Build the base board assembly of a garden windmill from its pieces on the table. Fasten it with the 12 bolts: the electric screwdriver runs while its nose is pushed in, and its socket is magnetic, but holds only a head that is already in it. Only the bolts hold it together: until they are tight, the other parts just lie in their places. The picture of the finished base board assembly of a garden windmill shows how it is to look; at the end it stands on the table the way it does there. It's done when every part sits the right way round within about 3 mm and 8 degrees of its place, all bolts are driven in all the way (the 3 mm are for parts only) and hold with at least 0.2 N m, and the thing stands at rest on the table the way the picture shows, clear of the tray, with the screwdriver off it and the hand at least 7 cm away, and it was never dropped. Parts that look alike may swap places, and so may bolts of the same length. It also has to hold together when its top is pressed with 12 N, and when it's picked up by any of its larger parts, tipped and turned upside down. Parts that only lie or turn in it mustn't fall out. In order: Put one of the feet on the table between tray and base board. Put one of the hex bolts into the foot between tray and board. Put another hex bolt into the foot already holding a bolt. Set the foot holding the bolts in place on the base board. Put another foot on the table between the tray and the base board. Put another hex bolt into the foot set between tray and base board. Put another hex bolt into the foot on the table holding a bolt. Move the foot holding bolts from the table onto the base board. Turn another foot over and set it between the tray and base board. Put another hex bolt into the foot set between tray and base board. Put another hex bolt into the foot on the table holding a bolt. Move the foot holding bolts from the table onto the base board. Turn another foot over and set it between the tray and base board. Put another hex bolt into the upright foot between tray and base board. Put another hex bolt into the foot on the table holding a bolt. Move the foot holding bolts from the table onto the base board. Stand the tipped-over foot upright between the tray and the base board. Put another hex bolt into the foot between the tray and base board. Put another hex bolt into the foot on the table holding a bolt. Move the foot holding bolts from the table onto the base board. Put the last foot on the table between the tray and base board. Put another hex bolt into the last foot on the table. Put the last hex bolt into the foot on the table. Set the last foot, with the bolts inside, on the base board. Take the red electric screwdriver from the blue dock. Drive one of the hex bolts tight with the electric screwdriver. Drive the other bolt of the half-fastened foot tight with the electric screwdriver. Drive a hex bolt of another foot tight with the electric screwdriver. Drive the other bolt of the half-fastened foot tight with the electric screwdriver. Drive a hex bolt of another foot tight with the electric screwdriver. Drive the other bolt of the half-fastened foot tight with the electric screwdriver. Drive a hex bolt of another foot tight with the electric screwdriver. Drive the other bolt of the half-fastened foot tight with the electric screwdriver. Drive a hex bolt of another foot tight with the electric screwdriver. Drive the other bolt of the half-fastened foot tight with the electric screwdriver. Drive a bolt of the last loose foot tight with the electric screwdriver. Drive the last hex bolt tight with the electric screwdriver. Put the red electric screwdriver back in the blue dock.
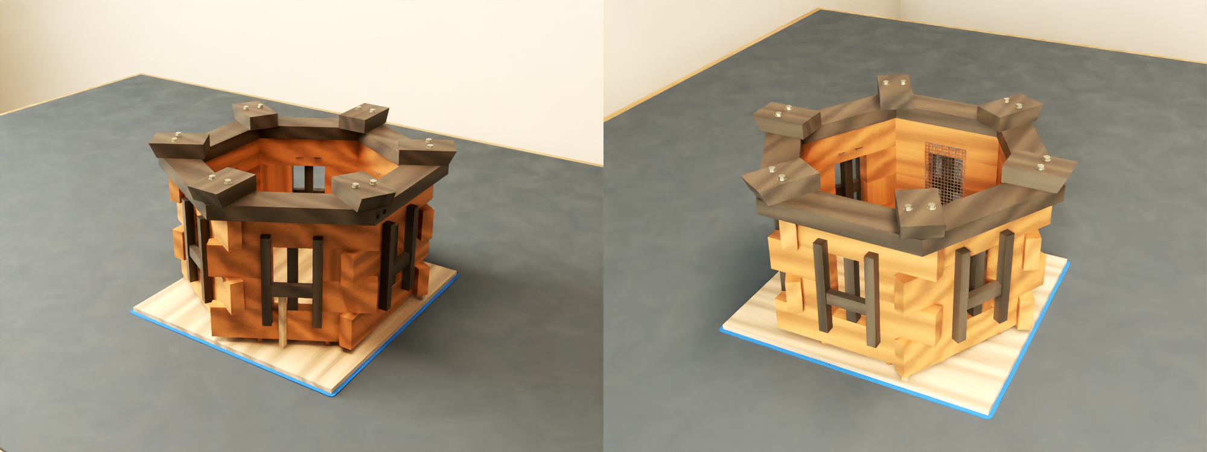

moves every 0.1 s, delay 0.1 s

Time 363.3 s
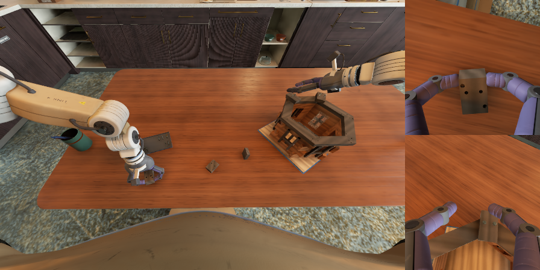C555 R588582368445560558573501568044t500469646i500530647e628553275 L453633290513596474405504469028t500523629i500478630e398536298 E500555

R448489486508484509500t500499500 L529481502488490483500e490503495
R449489484508484510500 L533483503487490482500
R451489483508484511500i500501500 L534483505486489482500
R452489480508484512500 L535483505485489482500
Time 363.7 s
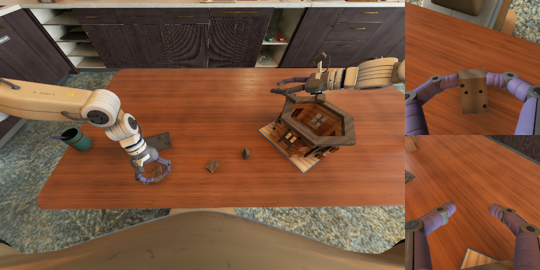C555 R570578362429548551559502581046t500468646i500531647e626559275 L465627291536586463412518456028t500523629i500478630e395539297 E500555

R452487478509484513500t500499500i500501500 L534483504485490482500
R455487474508485514500 L534483503485490482500
R459488470507485515500i500501500 L533483503485491483500
R461487467507485515500e492519495 L533484503485491483500
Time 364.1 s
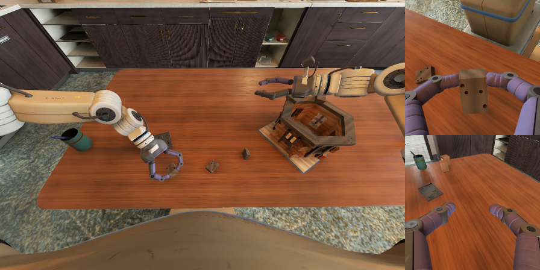C555 R551573353412528538540501592047t500468646i500531647e623568274 L480619293561565453425526439028t500523629i500478630e396548296 E500555

R461486466508485515500t500499500i500501500 L533485502484492483500
R463486464508486516500 L534485502483492483500
R465487461507486516500i500501500 L535486502483492483500
R469486458507487518500 L536486502483492482500
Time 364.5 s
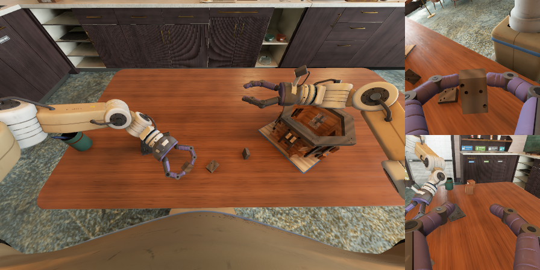C555 R536567338402505521521497598049t500467646i500532647e619576270 L495613294578537449439525425028t500523629i500478630e401560295 E500555

R474484456507489520500t500499500i500501500 L535486501483493483500
R479484453507490522500 L536486501483494483500
R483484451507490523500i500501500 L536485502483495483500
R490491449506494523500i500501500 L536485503483495483500
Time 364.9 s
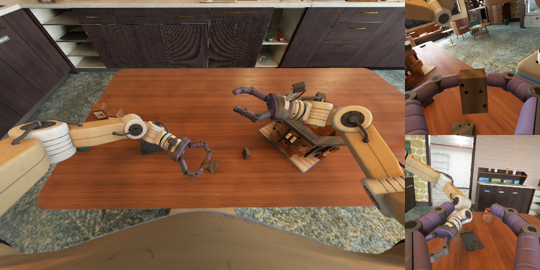C555 R526561320403477505507491599050t500466646i500533647e613588262 L510607295587505451451519415028t500523629i500478630e411574292 E500555

R497501447505498524500t500499500i500501500 L536484502482495483500
R505517454503504520500i500501500 L533486501484496484500
R511532464500508514500t500499500i500501500 L528488501487497487500
R515543475497511506500i500501500 L521491501490498490500
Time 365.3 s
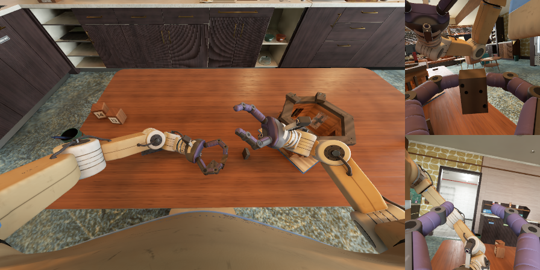C555 R527564300414449503511487599052t500466646i500534647e609598241 L524600297587474458459508409028t500523629i500478630e427585287 E500555

R517547484496512501500t500499500i500501500 L513494500494499493500
R518548488496511497500i500501500 L506496499497499496500
R519548489496509494500t500499500i500501500 L502497499
R520547489497508493500i500501500
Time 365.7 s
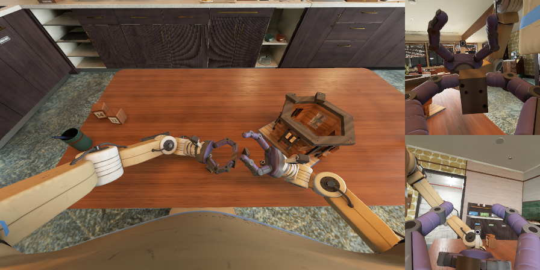C555 R535584294416449520528493596053t500465646i500535647e613595227 L529598298585463462460504408028t500523629i500478630e432587285 E500555

R521546490498508493500t500499500i500501500
R516543493497508493500i500501500
R506536497497508493500 L499499499
R495521500498505495500
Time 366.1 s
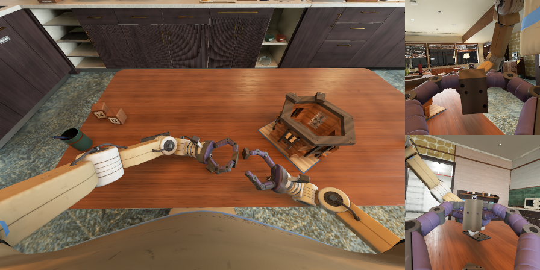C555 R542602291415459532538493592055t500464646i500535647e615593223 L529598298585463462461504408028t500523629i500478630e432587285 E500555

R489506503
R490497503
R494496501
hold
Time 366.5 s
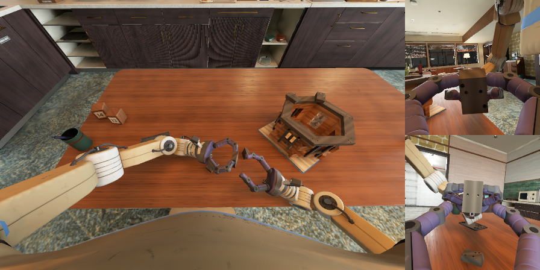C555 R539606293415461535541493591055t500464646i500535647e613594223 L529598298585463462461504408028t500523629i500478630e432587285 E500555

hold
hold
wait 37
R498498500499501499500
R494496501497501498500
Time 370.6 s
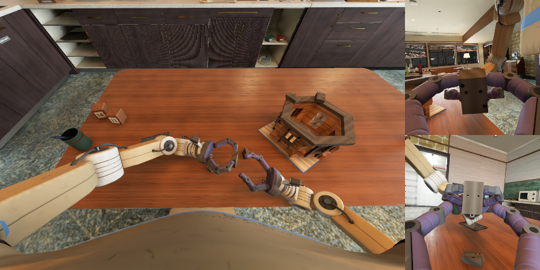C555 R539605293415462536541493591055t500464646i500536647e613594222 L529598298585463462461504408028t500523629i500478630e432587285 E500555

R490494502496500497500
R487493503496500498500e499501498
R486493504
R488494504499501499500
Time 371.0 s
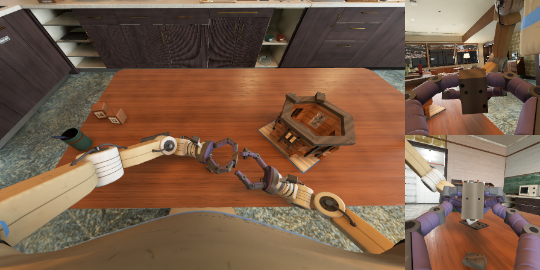C555 R534603294414466537541497591055t500464646i500536647e612595221 L529598298585463462461504408028t500523629i500478630e432587285 E500555

R491495503
hold
hold
hold
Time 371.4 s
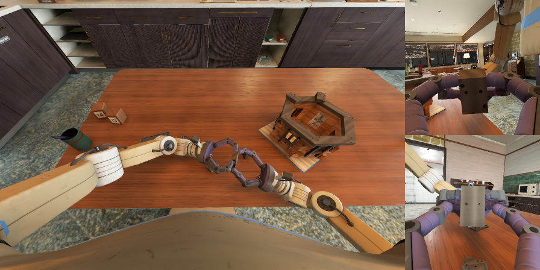C555 R532602295414467538542497591055t500464646i500536647e611596221 L529598298585463462461504408028t500523629i500478630e432587285 E500555

Rt500511500i500489500
Rt500512500i500488500
Rt500513500i500488500
Rt500503499i500497499
Rt500510497i500486496
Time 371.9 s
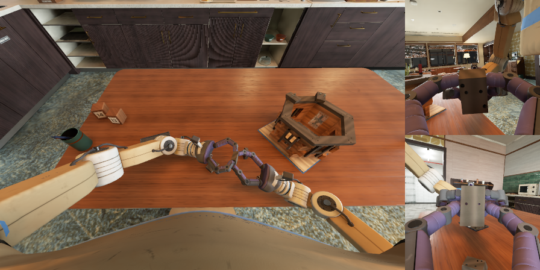C555 R532602295414467538542497591032t500476647i500524647e611596221 L529598298585463462461504408028t500523629i500478630e432587285 E500555

Rt500520492i500473489
Rt500527488i500463482
hold
Rt500526488i500463482
hold
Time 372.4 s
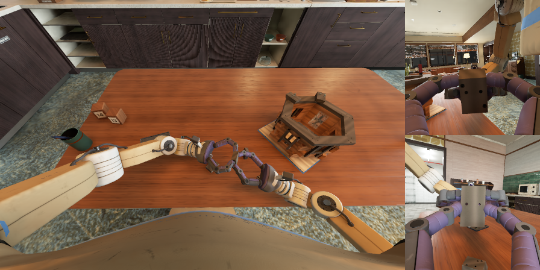C555 R532602295414467538542497591027t500478645i500522646e611596221 L529598298585463462461504408028t500523629i500478630e432587285 E500555

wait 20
Lt500494498i500509496
Lt500498499i500504499
Lt500501500i500499500
Lt500503500i500497500
Lt500505501i500496500
Lt500510502i500490501
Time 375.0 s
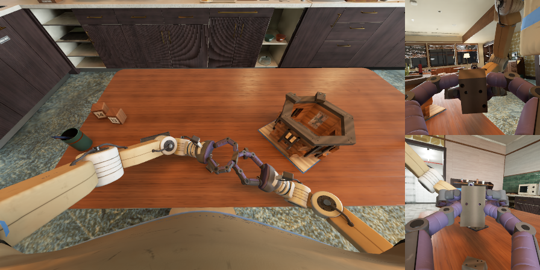C555 R532602295414467538542497591027t500479645i500522646e611595221 L529598298585463462461504408035t500526630i500475630e432587285 E500555

Lt500508502i500491502
Lt500504501i500494502
L498499499i500498501
L494501501
